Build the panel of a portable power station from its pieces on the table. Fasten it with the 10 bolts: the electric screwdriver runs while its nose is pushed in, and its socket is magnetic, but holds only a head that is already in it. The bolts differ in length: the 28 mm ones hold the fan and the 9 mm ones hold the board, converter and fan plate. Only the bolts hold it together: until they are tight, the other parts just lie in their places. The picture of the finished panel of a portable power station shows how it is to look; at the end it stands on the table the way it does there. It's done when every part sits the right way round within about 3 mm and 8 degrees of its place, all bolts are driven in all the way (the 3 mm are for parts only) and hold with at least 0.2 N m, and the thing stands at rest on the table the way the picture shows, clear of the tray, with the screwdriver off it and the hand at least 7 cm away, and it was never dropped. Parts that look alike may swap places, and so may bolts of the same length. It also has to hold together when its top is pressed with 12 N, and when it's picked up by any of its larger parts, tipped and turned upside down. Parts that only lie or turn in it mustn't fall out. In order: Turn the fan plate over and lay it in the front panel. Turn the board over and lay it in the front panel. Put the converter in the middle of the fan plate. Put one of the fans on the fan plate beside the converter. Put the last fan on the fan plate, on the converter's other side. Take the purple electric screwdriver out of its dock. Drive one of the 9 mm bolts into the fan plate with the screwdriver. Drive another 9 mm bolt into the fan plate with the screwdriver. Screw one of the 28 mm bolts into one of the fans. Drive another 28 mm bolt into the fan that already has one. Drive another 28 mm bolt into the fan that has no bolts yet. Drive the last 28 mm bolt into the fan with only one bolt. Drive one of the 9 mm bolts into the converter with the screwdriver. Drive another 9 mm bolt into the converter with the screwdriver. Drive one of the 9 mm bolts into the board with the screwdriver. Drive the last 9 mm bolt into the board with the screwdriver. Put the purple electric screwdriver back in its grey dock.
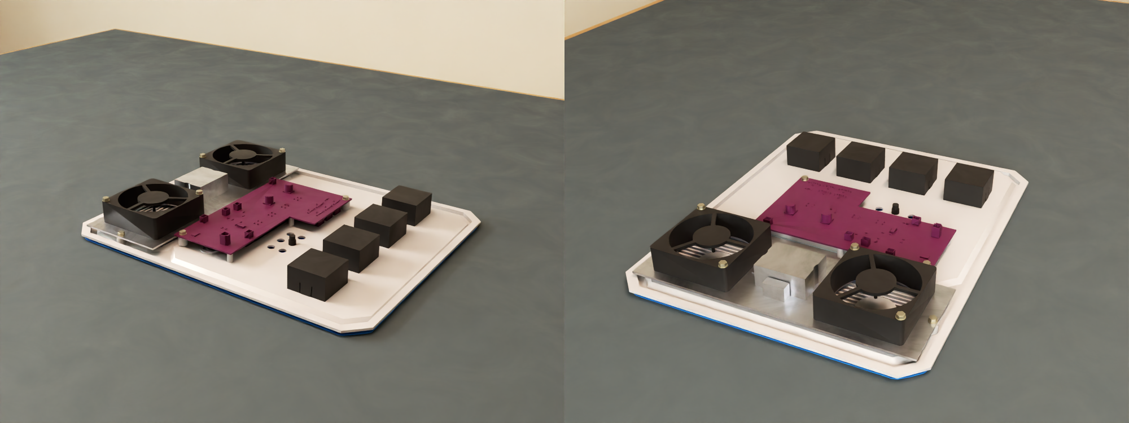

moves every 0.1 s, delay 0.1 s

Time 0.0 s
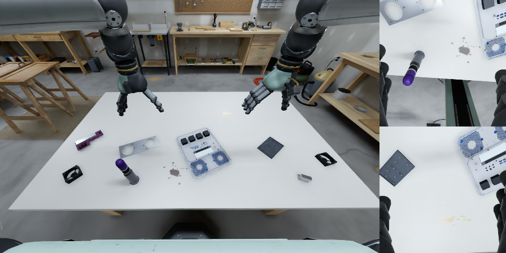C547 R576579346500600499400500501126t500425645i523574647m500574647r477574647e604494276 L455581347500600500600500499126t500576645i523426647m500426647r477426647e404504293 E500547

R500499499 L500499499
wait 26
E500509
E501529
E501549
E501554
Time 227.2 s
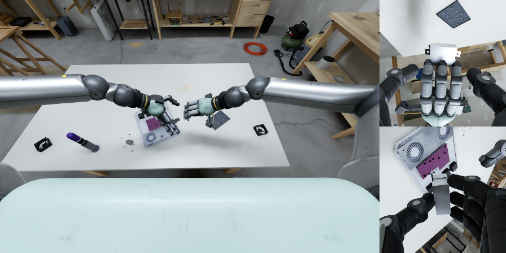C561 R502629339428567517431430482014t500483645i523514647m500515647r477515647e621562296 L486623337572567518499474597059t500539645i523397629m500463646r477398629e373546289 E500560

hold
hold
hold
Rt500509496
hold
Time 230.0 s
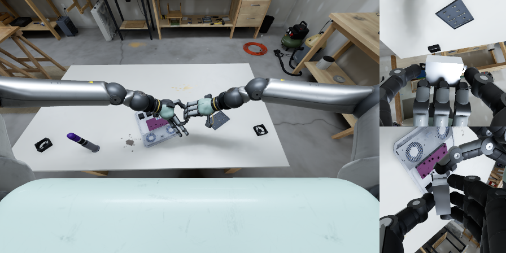C561 R502630339428567517431430482014t500483645i523515647m500515647r477514646e620562296 L496632340573565518499475597044t500532645i523397629m500470647r477398629e381551298 E500560

Lt500495498i500504503m500507498r500505504
Lt500493498i500506505m500511497r500506505
Lt500492498i500506505m500510497r500506505
Lt500489498i500506505m500512497r500506505
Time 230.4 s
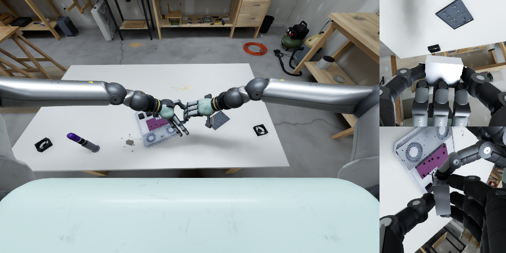C561 R502630339428567517431430482014t500483645i523515647m500515647r477515646e620562296 L496632340573566518499475597038t500531644i523402633m500474646r477402633e381551298 E500560

Rr500496499 Li500506505r500506505
Rm500494498 Li500507505r500507505
Li500506504r500506504
hold
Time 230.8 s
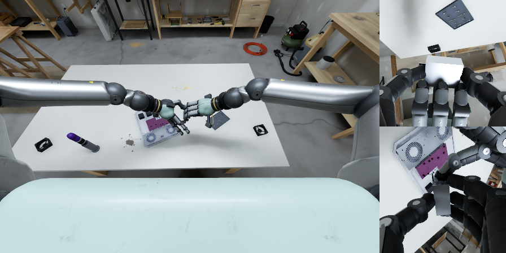C561 R502630339428567517431430482014t500483645i523515647m500515647r477515646e620562296 L496632340573566518499475597037t500529644i523410639m500474646r477411640e381551298 E500560

Li500504503r500504502
Li500504502m500512497r500504502
Li500503502r500504502
Li500501500r500504502
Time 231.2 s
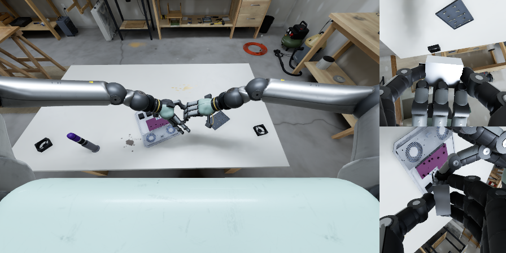C561 R502630339428567518431430482014t500483645i523515647m500515647r477515646e621562296 L496632340573566518499475597037t500529644i523415642m500474646r477415642e381551298 E500560

Li500501501r500504502
Lr500504502
Lr500503501
Li500497498r500503501
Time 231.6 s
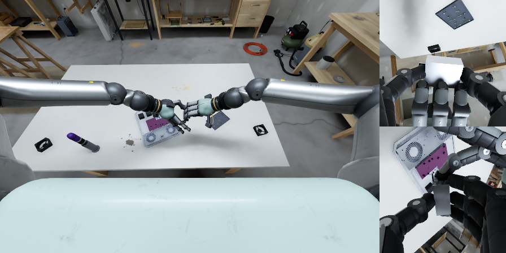C561 R502630339428567518431430482014t500483645i523515647m500515647r477515646e621562295 L496632340573566518499475597037t500529644i523415643m500474646r477420644e381551298 E500560

Lr500503501
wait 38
Rr500497499
Ri500495498
hold
Rr500496499
hold
hold
hold
hold
hold
hold
hold
hold
hold
hold
hold
hold
Rm500493497
Rt500506498i500497499m500495498r500498499
Rt500502500i500499500m500499500r500499500
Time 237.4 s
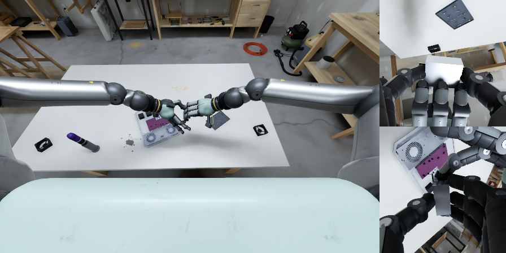C561 R502630339428567518431430482014t500483645i523515647m500515647r477515646e621562295 L496632340573565518498475597037t500529644i523414642m500474646r477422645e381551298 E500560

Rt500499500i500501500m500501500r500501500
hold
Ri500501500m500501500r500501500
Rt500499500i500501500m500501500r500502500
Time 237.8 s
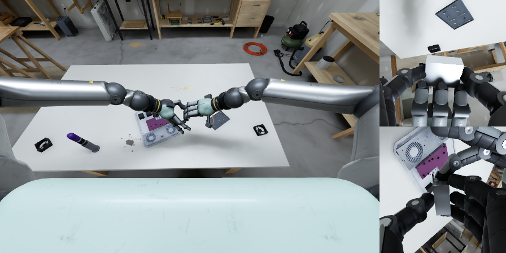C561 R502630339428567517431430482017t500481645i523516647m500516647r477516646e621562295 L496632340573566518499475597037t500529644i523414642m500475646r477422645e381551298 E500560

Rt500497500i500504500m500503500r500504500
Rt500494500i500506500m500506500r500507501
Rt500496500r500507501
Rr500507501
Rr500506501
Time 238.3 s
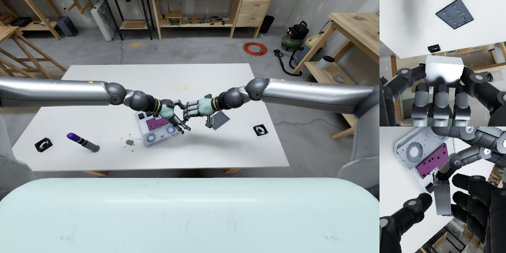C561 R502630339428567518431430482027t500477645i523521647m500521647r477521646e621562296 L496632340573566518499475597037t500529644i523414642m500475646r477422645e381551298 E500560

hold
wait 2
R500498499
R503496498
R507493497 L499499498
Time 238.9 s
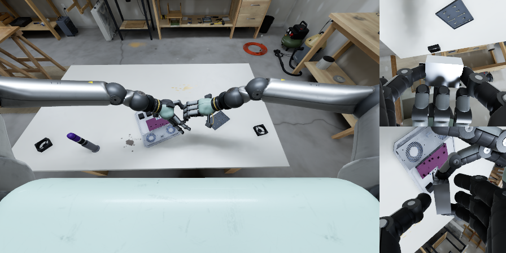C561 R502629339428567518431430482028t500477645i523522647m500522647r477524647e621562295 L496632339573565518499475597036t500529644i523414642m500475646r477422645e381551298 E500560

R512489496r500500501 L496496498
R517484495r500498500 L490493497501501501500
R525480494500500499500r500497500 L482495497504505506500
R532479494499500497500r500497499 L475501498506509512500
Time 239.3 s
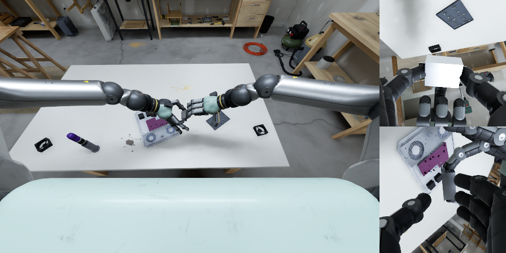C561 R510623338428567518431430482028t500477645i523522647m500522647r477524647e627558289 L491631339571568518503472596036t500529644i523414642m500474646r477422645e378549295 E500560

R538485494499500494500 L473511499508513518500
R540492495498499491500 L472519502509516522500e514481513
R540498497497499488500 L472523503508518523500
R539502497497499486500 L472524503507519522500
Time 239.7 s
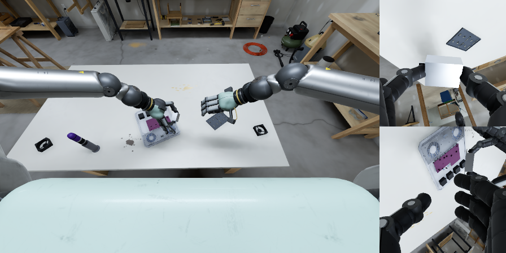C561 R527619336437576516423439483028t500477645i523522647m500522647r477522646e633552281 L479638340552584513534466588036t500528644i523413642m500475646r477422645e382542299 E500560

R539504495498499486500e503486495 L471524502506521522500e521495517
R538503494498499486500 L472522502504521522500
R538502495497499486500 L472522502502521521500e525501520
R539503497497499486500 L473523503501521521500e526505519
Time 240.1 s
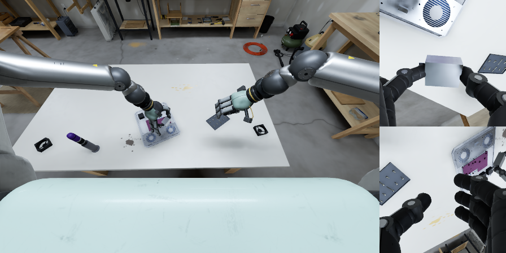C561 R544621334453588512412455484028t500477645i523522647m500522647r477522646e635546278 L466649341526596506569477569036t500528644i523413642m500475646r477422645e391540306 E500560

R539504498497499485500e498493502 L474528502500521519500
R539504497497499485500 L477531501499519517500e527514518
R537502498497499486500 L483532500499514512500e519525514
R536505497497499486500 L489535498499509508500e512534509
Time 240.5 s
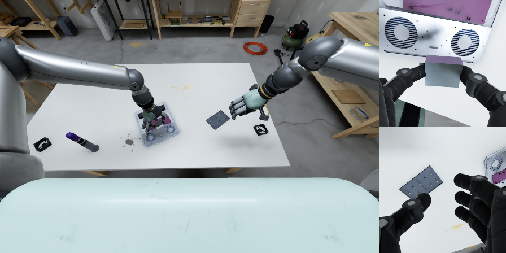C561 R562623332472596507405473485028t500477645i523522647m500522647r477522646e635542277 L455662342503600501588497547036t500528644i523413642m500475646r477422645e400546312 E500560

R536505497497498485500e494490507 L494534499
R535505497497498486500e493486506 L498531499500501501500
R533501499497499488500e493480506 L500520499
R529502498498500489500e493482506 L500512499
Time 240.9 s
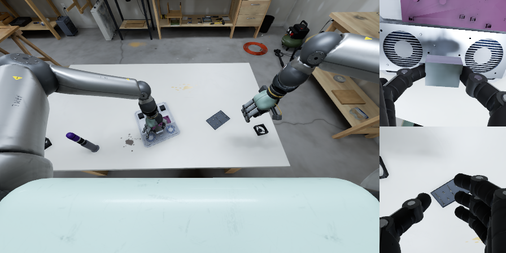C561 R578624331491600501402491483028t500477645i523522647m500522647r477522646e633536278 L454675342500600500590500543036t500528644i523413642m500475646r477422645e404555314 E500560

R521502498499500492500 L500506499
R512501498499499495500
R505499498
R501499499500500499500
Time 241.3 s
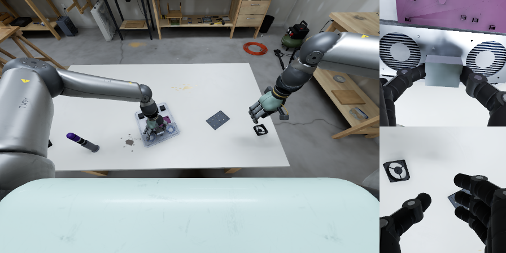C561 R585625331499600500402499482028t500477645i523522647m500522647r477522646e632534279 L454677342500600501590500543036t500528644i523413642m500475646r477422645e404557314 E500560

hold
hold
hold
hold
L499499499
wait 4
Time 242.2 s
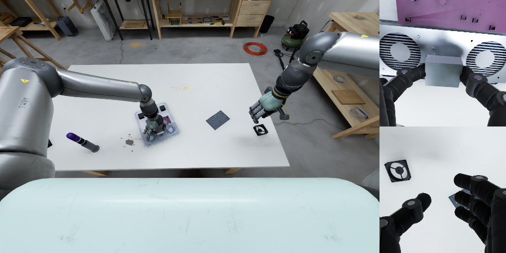C561 R585625331499600500402499483028t500477645i523522647m500522647r477522646e632534279 L454677342500600501590500543036t500528644i523413642m500475646r477422645e404557314 E500560

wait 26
L499503500499500500500
L499508501498500499500e502512500
L499512501498501499500e501518498
L499513500
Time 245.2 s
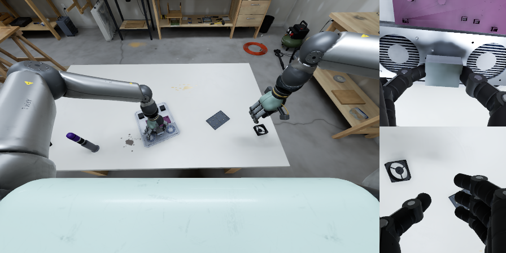C561 R585625331499600500402499483028t500477645i523522647m500522647r477522646e632534279 L454680343501600498590500543036t500528644i523413642m500475646r477422645e404561313 E500560

L500510499
L500506498500500500500
L500503498
L500502499
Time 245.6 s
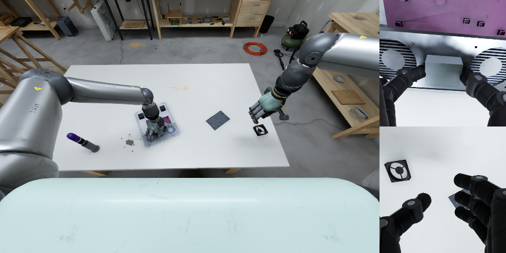C561 R585626331499600500402499483028t500477645i523522647m500522647r477522646e632534279 L454684342501600498591500542036t500528644i523413642m500475646r477422645e405564313 E500560

L499501500
L499501500t500493499m500509498
Lt500498500i500499500m500503500
Lt500502500i500499499m500497500r500498499
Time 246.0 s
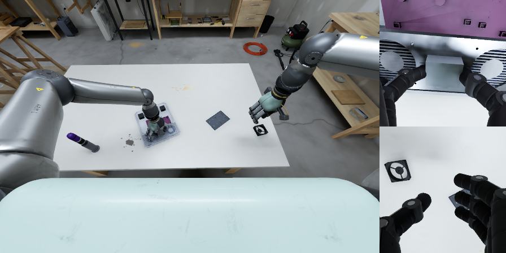C561 R585626331499600500402499483028t500477645i523522647m500522647r477522646e632534279 L454685343501600498590500543031t500526644i523413642m500477645r477422645e405564314 E500560

Lt500504500i500498499r500497499
Lt500504500m500496500
Lt500505500i500495497m500495500r500493497
Lt500505501i500493495m500494501r500488493
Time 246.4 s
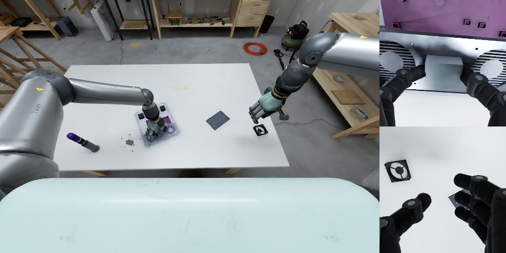C561 R585626331499600500402499483028t500477645i523522647m500522647r477522646e632534279 L454685343501600498590500543040t500530644i523411640m500472646r477418643e405564314 E500560

Li500493494r500486492
Lr500487491
Lt500502500i500496497m500498500r500489492
Li500495496r500493494
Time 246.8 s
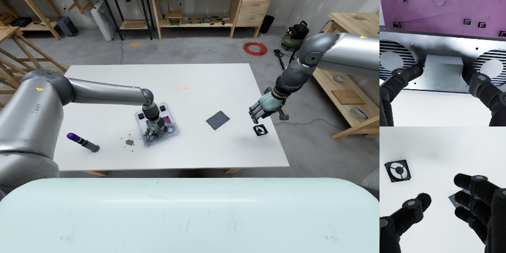C561 R585626331499600500402499483028t500477645i523522647m500522647r477522646e632534279 L454685343501600498590500543048t500534645i523407637m500468646r477403634e405564314 E500560

Lr500495496
Li500496497
Li500496497
hold
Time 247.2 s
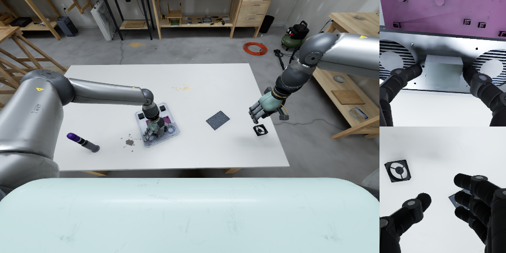C561 R585626331499600500402499483028t500477645i523522647m500522647r477522646e632534279 L454685343501600498590500543050t500535645i523403634m500467646r477397629e405564314 E500560

Li500496496
Li500496496
hold
hold
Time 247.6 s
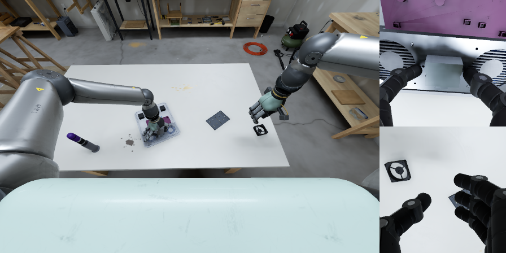C561 R585626331499600500402499483028t500477645i523522647m500522647r477522646e632534279 L454685343501600498590500543050t500535645i523399630m500467646r477398629e405564314 E500560

L499497499
L500493499
L500489499
L500486499
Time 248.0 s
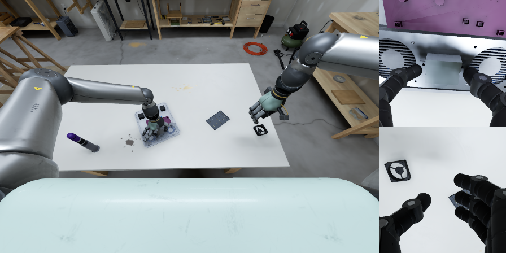C561 R585626331499600500402499483028t500477645i523522647m500522647r477522646e632534279 L454682343501600498591500543050t500535645i523398629m500467646r477398629e405563313 E500560

L500481499
L500477500
L500480500
L499487500
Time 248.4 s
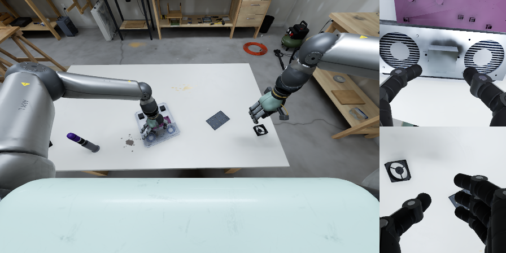C561 R585626331499600500402499483028t500477645i523522647m500522647r477522646e632534279 L454674343501600498590500543050t500535645i523398629m500467646r477398629e402558313 E500560

L499493499
hold
hold
hold
hold
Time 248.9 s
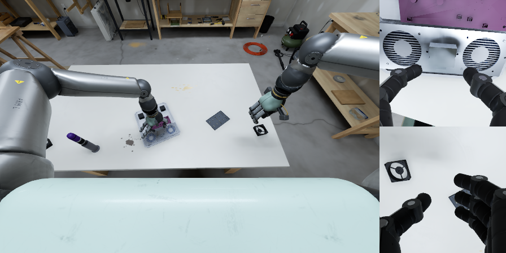C561 R585626331499600500402499483028t500477645i523522647m500522647r477522646e632534279 L454672343501600498590500543050t500535645i523398629m500467646r477398629e402557313 E500560

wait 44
R500500499t500498500i500502500m500501500r500502500
R502503500500496500500t500495500i500505500m500505500r500505500 L499494498
R505506501500492500500t500491500i500508500m500508500r500509500 L498488498500498500500
R511511503500486500500t500489500i500510500m500510500r500511500 L495480498500492500500
R516517505500479500500t500488500i500511500m500511500r500511500 L492476497500484500500
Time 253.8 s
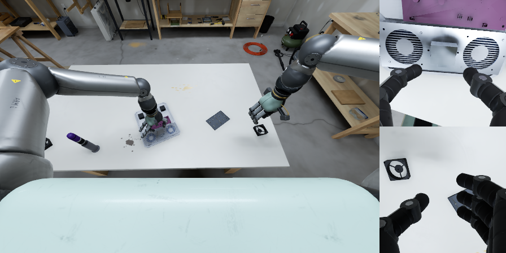C561 R586628332499600500403499474039t500471645i523528647m500528647r477528647e633535279 L454669343501600498589500545050t500535645i523398629m500467646r477398629e400555312 E500560

R520523508500472500500t500488500i500512500m500512500r500511500 L486476495500475500500
R523527510501468500500t500488500i500512500m500512500r500512500 L482479493500469501500
R525529510501466500500t500487500i500512500m500512500r500512500e499507503 L480480492500466501500
R526529509501466499500t500489500i500510500m500510500r500510500e499510504 L481480492499465500500e482493487
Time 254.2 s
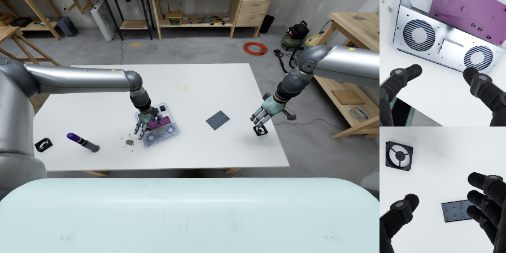C561 R596639336499600499423498436066t500458645i523542647m500542647r477542647e633539279 L448659341501600499565501576050t500535645i523398629m500467646r477398629e391551306 E500560

R527528510501465499500 L481480492499464500500
R527529510501465500500e499518505 L481479493500464501500
R526529510501465500500 L481481493500465501500
R526530509501465500500e496519507 L481481493500465501500
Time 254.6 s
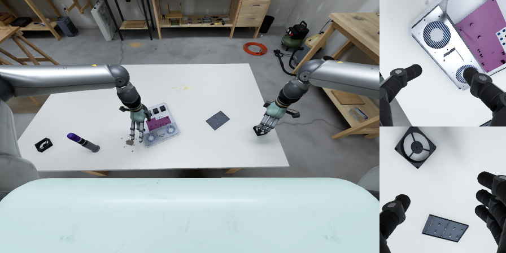C561 R608654341499600499466499406082t500449645i523549647m500549647r477549647e633547281 L439651338501600499515501599050t500535645i523398629m500467646r477398629e383549300 E500560

R526529510501466500500 L480481492499465501500e487491486
R525528509501468500500 L481480494500465500500e488487486
R518526507501476499500 L481479493500465500500e490484486
R511524504501485499500 L481478493500465501500e491483486
